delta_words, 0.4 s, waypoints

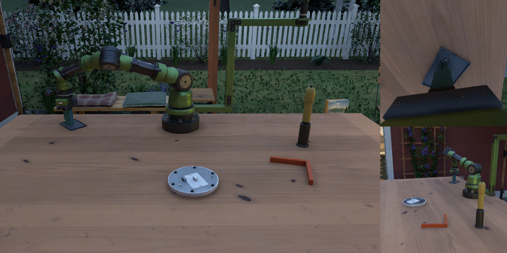R -552 524 1329, 0 100 0, 10 0 100, 2. Camera 539, 0 38 92, 100 0 0

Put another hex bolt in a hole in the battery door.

R right 7 near 1 tipaway 0 open 3
